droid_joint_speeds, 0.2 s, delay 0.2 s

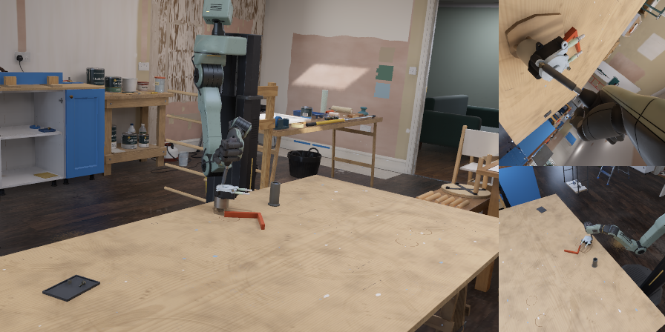R joints -63 13 123 -39 -66 -74, 496 430 222, 99 -15 -6, 13 95 -27, 0, tips 44 75 124, 26 47 79, 7 46 79, -13 43 72. Torso joints 505. Base. Camera 1903 1707 615, -77 -60 -22, -63 77 7

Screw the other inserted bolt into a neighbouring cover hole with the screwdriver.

[0.01, -0.02, 0.02, 0.01, 0.00, -0.01, 1.00, 0.000, 0.000, 0.000, 0.000, 0.000, 0.000, 0.000, 0.000, 0.000, -0.004, 0.002, 0.006, 0.000, 0.000, 0.000, 0.00]
